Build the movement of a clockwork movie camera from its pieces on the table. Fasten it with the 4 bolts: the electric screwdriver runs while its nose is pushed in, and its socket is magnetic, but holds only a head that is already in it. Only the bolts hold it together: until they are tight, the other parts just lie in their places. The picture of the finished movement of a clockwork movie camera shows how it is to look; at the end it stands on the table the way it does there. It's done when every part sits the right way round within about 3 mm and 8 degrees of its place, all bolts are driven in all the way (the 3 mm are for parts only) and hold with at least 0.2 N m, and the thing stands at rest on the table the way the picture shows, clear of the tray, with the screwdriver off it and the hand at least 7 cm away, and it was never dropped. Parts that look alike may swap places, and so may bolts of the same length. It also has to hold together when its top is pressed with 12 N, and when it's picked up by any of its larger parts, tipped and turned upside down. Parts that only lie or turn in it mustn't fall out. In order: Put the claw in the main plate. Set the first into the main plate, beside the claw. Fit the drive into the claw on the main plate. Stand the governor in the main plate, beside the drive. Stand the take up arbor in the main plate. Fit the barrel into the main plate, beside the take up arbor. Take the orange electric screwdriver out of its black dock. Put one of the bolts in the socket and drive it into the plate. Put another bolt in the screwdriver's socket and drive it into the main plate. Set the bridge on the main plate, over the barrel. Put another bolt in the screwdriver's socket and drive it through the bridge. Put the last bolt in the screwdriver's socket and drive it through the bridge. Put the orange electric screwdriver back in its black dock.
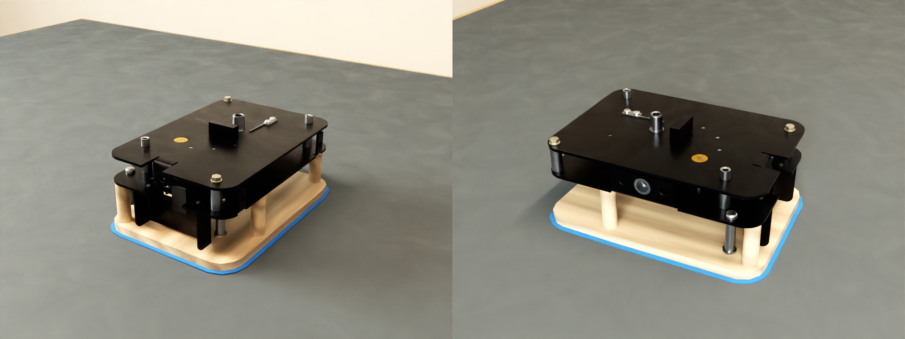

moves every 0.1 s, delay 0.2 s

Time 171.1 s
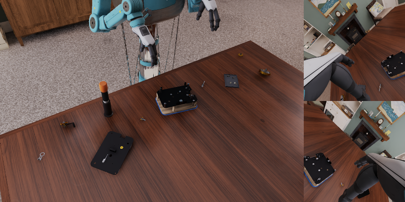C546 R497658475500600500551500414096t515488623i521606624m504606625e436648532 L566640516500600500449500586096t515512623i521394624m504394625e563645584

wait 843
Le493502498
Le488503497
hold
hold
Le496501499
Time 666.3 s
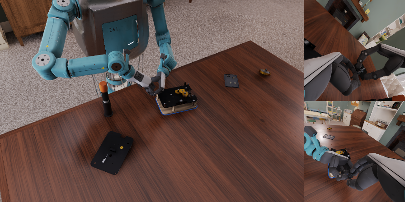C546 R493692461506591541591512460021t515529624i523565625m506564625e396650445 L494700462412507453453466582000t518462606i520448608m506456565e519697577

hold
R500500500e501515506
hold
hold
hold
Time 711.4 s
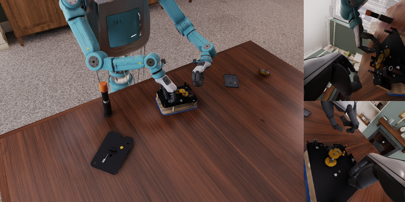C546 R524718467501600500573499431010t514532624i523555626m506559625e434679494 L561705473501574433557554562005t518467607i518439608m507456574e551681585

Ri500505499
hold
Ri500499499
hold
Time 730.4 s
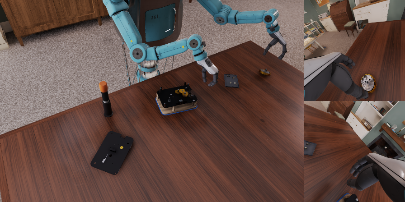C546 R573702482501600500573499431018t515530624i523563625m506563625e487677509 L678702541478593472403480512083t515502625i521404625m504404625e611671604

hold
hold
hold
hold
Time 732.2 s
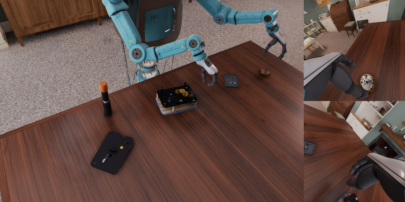C546 R573702482501600500573499431018t515530624i523563625m506563625e487677509 L678702541478593472403480512083t515502625i521404625m504404625e611671604

L498527497
L498533495
L498534495
L498530496
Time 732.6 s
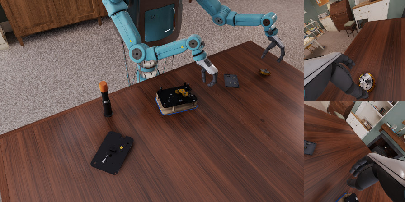C546 R573702482501600500573499431018t515530624i523563625m506563625e487677509 L678711540478593472403480512083t515502625i521404625m504404625e609674603

L498524497
L498518497
L497515496
L497513496
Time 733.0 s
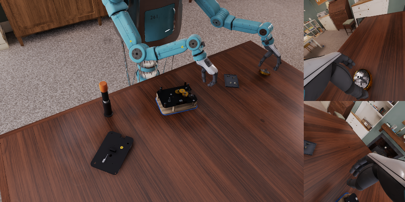C546 R573702482501600500573499431018t515530624i523563625m506563625e487677509 L677723538478593472403480512083t515502625i521404625m504404625e607675601

L498509497
L499506498
hold
L499501500
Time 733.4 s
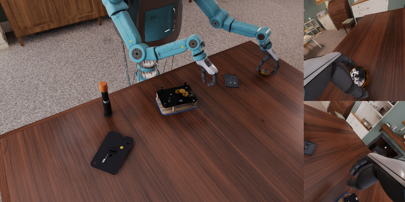C546 R573702482501600500573499431018t515530624i523563625m506563625e487677509 L676728537478593472403480512083t515502625i521404625m504404625e606676600

hold
hold
hold
hold
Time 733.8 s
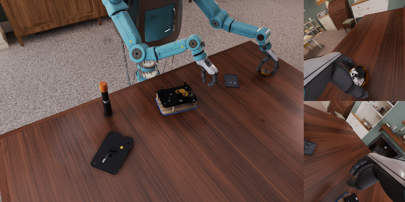C546 R573702482501600500573499431018t515530624i523563625m506563625e487677509 L676728537478593472403481512084t515502625i521404625m504404625e606676600

Lm499500501
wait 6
Li500502500
Lt500496500i500507500m500504500
hold
Lt500496500i500507501
Lt500496500i500507500m500505500
Lt500496500i500506500m500505500
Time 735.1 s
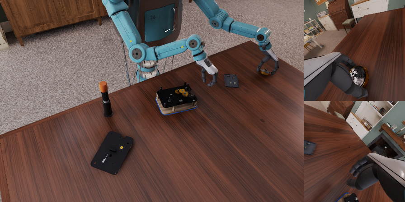C546 R573702482501600500573499431018t515530624i523563625m506563625e487677509 L676728537478593472403481512075t515498625i521411625m504405625e606676600

Lt500496500m500505500
Lt500496500i500499500m500505500
Lt500496500i500499500m500505500
Lt500501500m500505500
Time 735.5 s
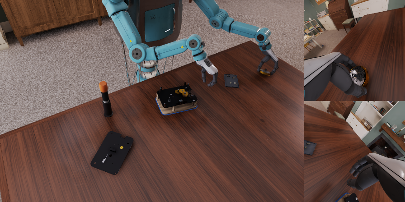C546 R573702482501600500573499431018t515530624i523563625m506563625e487677509 L676728537478593472403481512067t516495625i521415625m504411625e606676600

Lm500505500
Lt499500500i500501500m499500500
Lt500489500i500507500m500503500
Lt501479499i499513500m500505499
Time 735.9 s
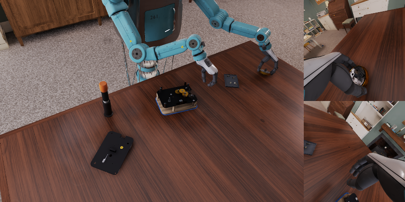C546 R573702482501600500573499431018t515530624i523563625m506563625e487677509 L676728537478593472403480512066t515495625i521414625m504415625e606676600

Lt501474497i499516499m501508499
hold
Lt500486499i500509499m500505499
Lt500498500i500502500m500501500
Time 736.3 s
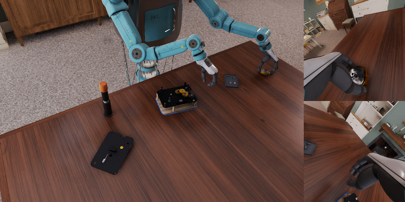C546 R573702482501600500573499431018t515530624i523563625m506563625e487677508 L676728537478593472403480512062t516492625i521415625m504415625e606676600

Lt500502500i500499500m500499500
Lt500502500i500498500m500498500
Lt500502500i500498500m500497500
Lt500502500i500497500m500497500
Lt500508500i500492500m500492500
Lt500508500i500491500m500492500
Lm500492500
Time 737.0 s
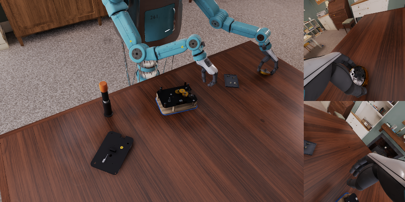C546 R573702482501600500573499431018t515530624i523563625m506563625e487677509 L676728537478593472403480512071t515497625i522410625m504411625e606676600

Lm500494500
Lm500495500
Lm500495500
hold
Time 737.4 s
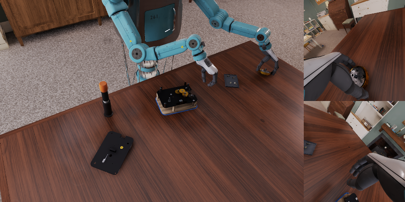C546 R573702482501600500573499431018t515530624i523563625m506563625e487677509 L676728537478593472403481512083t515503624i522404625m504405625e606676600

hold
Lm500496500
hold
Lm500495500
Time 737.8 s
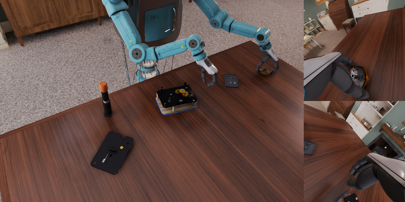C546 R573702482501600500573499431018t515530624i523563625m506563625e487677509 L676728537478593472403481511084t515503624i522404625m504404625e606676600

L501499500
L502494502
L503488504
L504482506m500503500
L506478506
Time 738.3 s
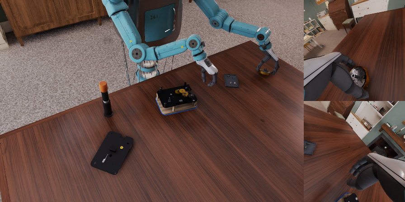C546 R573702482501600500573499431018t515530624i523563625m506563625e487677508 L676726537478593472403481512086t515503624i522404625m504400625e606676601

L506477506m500504500
L505481505
L503486504
L502492503
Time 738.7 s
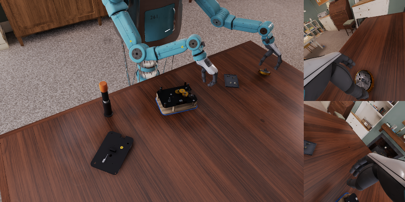C546 R573702482501600500573499431018t515530624i523563625m506563625e487677509 L678717540478593472403481511085t515503624i522404625m504403625e608674603

L501496501
hold
hold
hold
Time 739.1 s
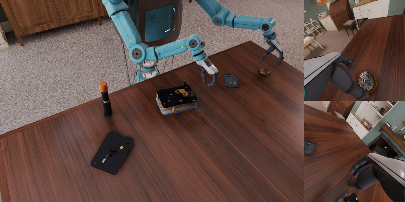C546 R573702482501600500573499431018t515530624i523563625m506563625e487677509 L679714541478593472403480512084t515503624i522404625m504404625e609673603

Le496503494
hold
hold
hold
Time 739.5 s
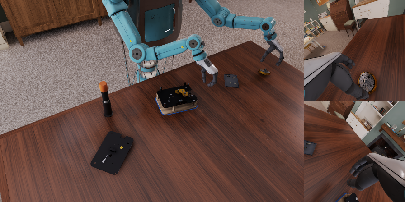C546 R573702482501600500573499431018t515530624i523563625m506563625e487677509 L679714541478593472403480512084t515503624i522404625m504404625e608674601

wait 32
L499502500499501499500
L499504499499503498500
L497506499498507496500
L496509498496510494500
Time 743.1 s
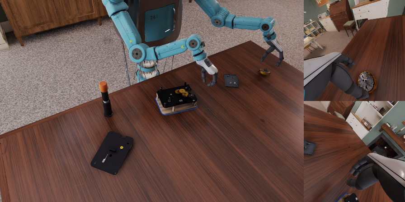C546 R573702482501600500573499431018t515530624i523563625m506563625e487677508 L679715541479593472403482514084t515503624i522404625m504404625e607675602

L496510498495512493500
L496511498495513493500
L496511499496512494500
L496511499496510494500
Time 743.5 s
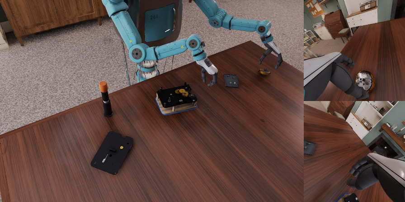C546 R573702482501600500573499431018t515530624i523563625m506563625e487677508 L677719540483594469405493531084t515503624i522404625m504404625e605678607

L496511497497507496500
L496512496498505498500
L498512496
L498512496
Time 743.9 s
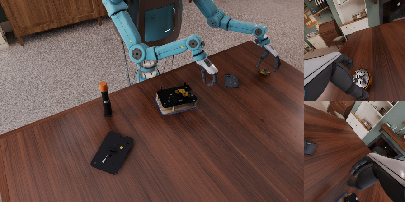C546 R573702482501600500573499431018t515530624i523563625m506563625e487677508 L676724538485593467409500542084t515503624i522404625m504404625e603680609

L498509496500500499500
L499506498
L500503499
L500501499
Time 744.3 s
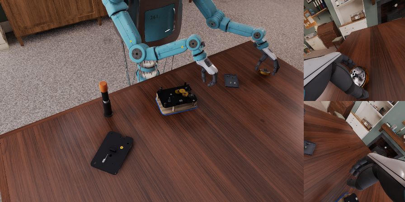C546 R573702482501600500573499431018t515530624i523563625m506563625e487677508 L675728537486593467410501543084t515503624i522404625m504404625e602680608

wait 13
Lt500498500i500502500m500502500
Lt500495500i500505500m500505500
Lm500505500
Lt500496500i500505500m500505500
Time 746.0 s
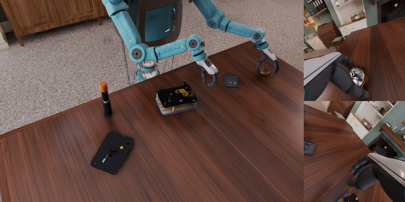C546 R573702482501600500573499431018t515530624i523563625m506563625e487677508 L675728537486593467410501543080t516501625i521406625m504405625e602680607

Lt499496500i500505500m500505500
Lt499496500i500505500m500505500
Lt500496500i500505500m500505500
Lt500496500i500505500m500505500
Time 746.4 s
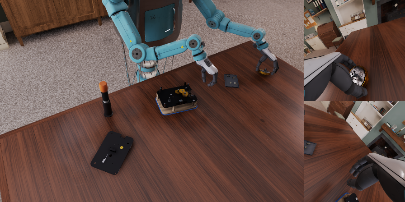C546 R573702482501600500573499431018t515530624i523563625m506563625e487677508 L675728537486593467410501543069t515496625i521412625m504412625e602680607

Lt500496500i500505500m500505500
Lt500501500i500501500m499500500
Lt500492500i499505500m500502500
Lt501482499i499511499m500505499
Lt501474498i499516499m500508499
Lt501476498
Lt501475497i500517498m500510499
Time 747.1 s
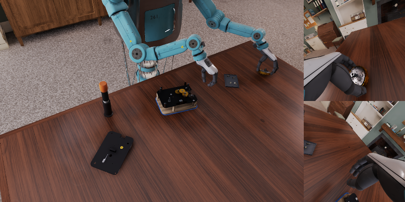C546 R573702482501600500573499431018t515530624i523563625m506563625e487677508 L675728537486593467410501543061t515492625i521416625m504416625e602680607

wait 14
R499500500 L500499501
R494500498499500497500 L500494500t500475497m501509498
R487501494499501494500e478507493 L499487499
R477500490498501491500e463507485 L494479496500502500500t501475497i499516498
R469500487498501488500e451509487 L486477494500504499500
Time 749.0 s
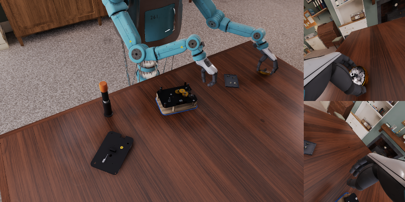C546 R572702481504600499572496431018t515530624i523563625m506563625e482679507 L675727537485593467410501543061t514492625i522417625m504416625e603680608

R463500485498501485500 L474483489501508498500
R459500484497502484500 L464490485502511497500t503475497
R458501483497502484500 L458493483502512497500
R458501483497502483500 L455493483501512497500
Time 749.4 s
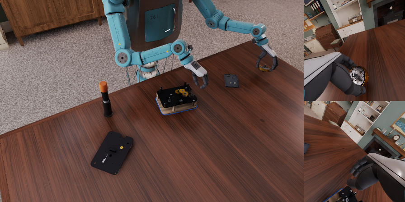C546 R559702475523597496569480430018t515530624i523563625m506563625e459684505 L667719533485594470414502551061t514492625i522417625m504416625e600683610

R457502483497502483500 L455494484501512497500
R458502484496501484500 L456494485502513497500
R463502485496501485500 L456492484502513497500i498516498
R469502487497501487500 L455492483502513497500
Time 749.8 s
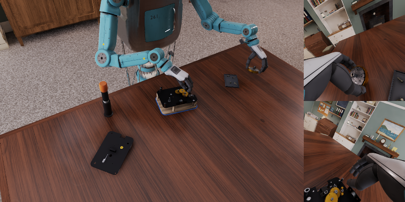C546 R541702468546588490560461430018t515530624i523563625m506563625e433685511 L647717526485596475424506565061t515492625i522417625m504416625e594687613

R477502491498501491500 L456492483502512497500
R486501494499501494500 L457493484502512497500
R493501497 L456494483502513498500
L456494483502513498500
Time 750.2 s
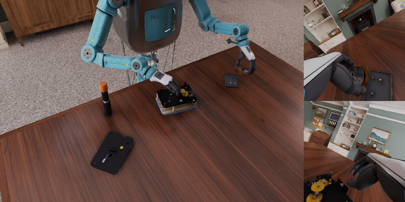C546 R530702463560579486552449431018t515530624i523563625m506563625e422683516 L628713519486597481438507578061t515492625i521417625m504416625e591689611

R500500500 L456492483501512497500
L455492483501512497500
L456492483502513497500
L456492482502513497500
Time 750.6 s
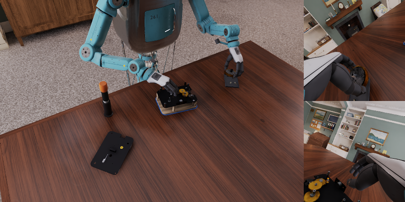C546 R529702463561578486551448431018t515530624i523563625m506563625e421683516 L609711512487598486454507589061t515492625i521417625m504416625e587690606

L456492482502512497500
L454493483502512497500
L454492483502512497500
L455492483501513497500e499494478
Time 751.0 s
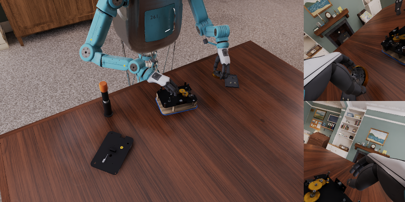C546 R529702463561578486551448431018t515530624i523563625m506563625e421683516 L589708505490599491472506596061t515492625i521417625m504416625e584690598

L456492483501513497500t501475497e508489477
L457493483502512497500e513484475
L456493483502512497500e514480472
L457494484502512497500e507482471
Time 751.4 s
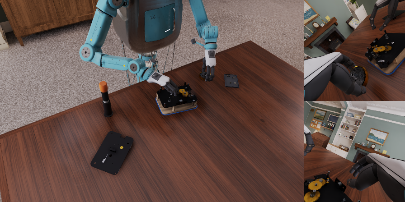C546 R529702463561578486551448431018t515530624i523563625m506563625e421683516 L570705497494600495491504600061t515492625i521417625m504416625e586686587

L461494486501511498500
L466494488501509498500
L475495492501507499500
L485497495500504500500
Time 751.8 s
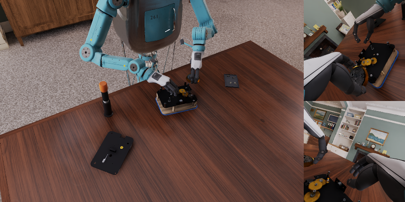C546 R529702463561578486551448431018t515530624i523563625m506563625e421683516 L552703491498600498508502600061t515492625i521417625m504416625e584680576

L493498498500502500500
hold
hold
hold
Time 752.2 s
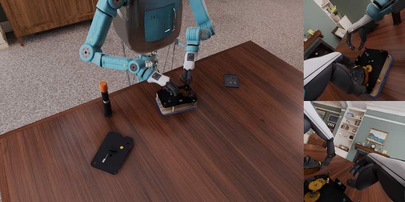C546 R529702463561578486551448431018t515530624i523563625m506563625e421683516 L546702489499600499513501599061t515492625i521417625m504416625e582679573

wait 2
B500499500
B500490500
B501475500
Lt500475497i500516499 B501461500
B501455500
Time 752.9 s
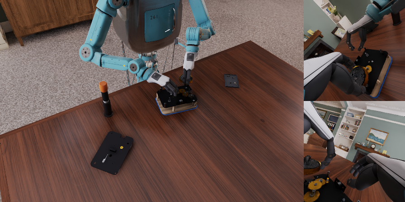C546 R527702461561578486551448431018t515530624i523563625m506563625e417683513 L544702488499600499513501599061t515492625i521417625m504416625e578680571

B501458501
Lt501475497i499516498 B501469501
Lt502475497m500509499 B500485500
hold
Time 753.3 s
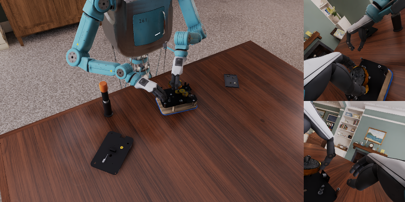C546 R511702450561578486551448431018t515530624i523563625m506563625e402683503 L528702477499600499513501599061t514492625i522417626m504416625e563680560

hold
hold
hold
hold
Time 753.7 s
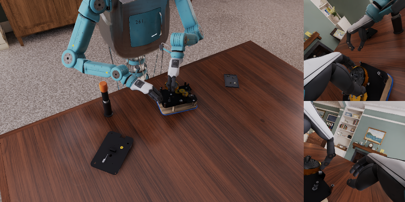C546 R510702450561578486551448431018t515530624i523563625m506563625e402683503 L527702476499600499513501599061t514492625i521417626m504416625e563679560

hold
hold
L500499500
hold
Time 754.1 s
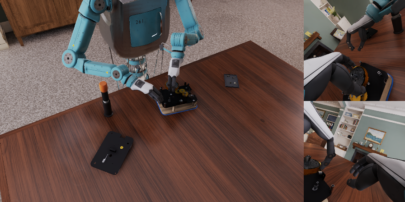C546 R510702449561578486551448431018t515530624i523563625m506563625e402683503 L527702476499600499513501599061t514492625i521417626m504416625e563680560

hold
hold
hold
Lt503475497
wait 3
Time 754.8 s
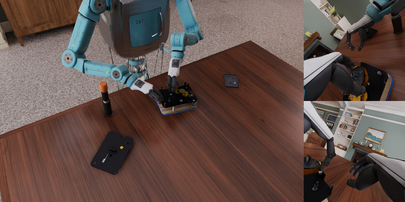C546 R509702449561578486551448431018t515530624i523563625m506563625e402683503 L527702476499600499513501599061t515492625i521417626m504416625e563680560

Lt501475497
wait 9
Lt500475497
hold
hold
Lt501475497
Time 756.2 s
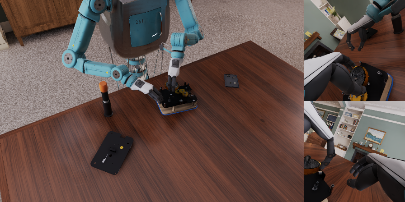C546 R509702449561578486551448431018t515530624i523563625m506563625e402683503 L527702476499600499513501599061t515492625i521417626m504416625e563680560

hold
hold
hold
hold
Lt502475497
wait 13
Lm501509499
hold
hold
hold
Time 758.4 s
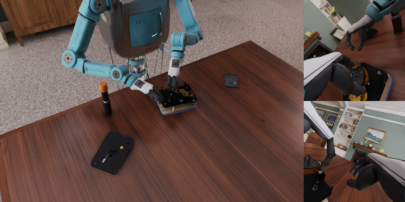C546 R509702449561578486551448431018t515530624i523563625m506563625e402683503 L527702476499600499513501599061t514492625i521417626m504416626e563680560

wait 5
L500500500m500509498
L501503499500501499500
L502507499499501498500
L501510499
L500512500
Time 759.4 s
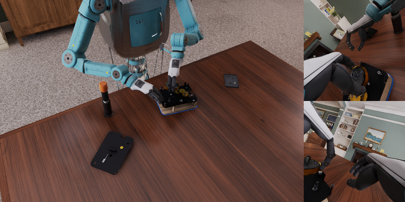C546 R509702449561578486551448431018t515530624i523563625m506563625e402683503 L527703476500600499514501599061t515492625i521417626m504417625e563680561

L500512500
L500513500
L500513500
L500512500
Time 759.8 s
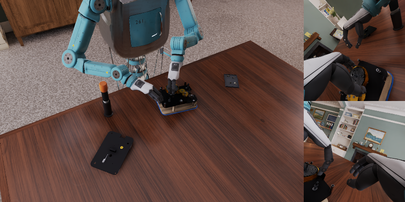C546 R509702449561578486551448431018t515530624i523563625m506563625e402683503 L527708476501600498514501599061t515492625i521417625m504417625e562681563

L500510500
L500509500
hold
L501505501
